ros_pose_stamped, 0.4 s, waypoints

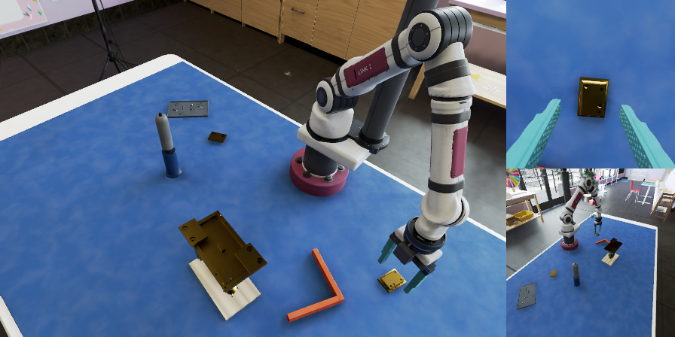R 159 319 42, 1 1 -100, 32 95 1, 68. Camera 628 296 724, -51 -46 -73, -68 73 2
pose: {position: {x: 0.1585, y: 0.3192, z: 0.0417}, orientation: {x: 0.162, y: 0.987, z: 0.003, w: 0.003}}
gripper: {position: 0.0679}

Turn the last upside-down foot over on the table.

pose: {position: {x: 0.1549, y: 0.3203, z: 0.0373}, orientation: {x: 0.163, y: 0.987, z: 0.007, w: 0.001}}
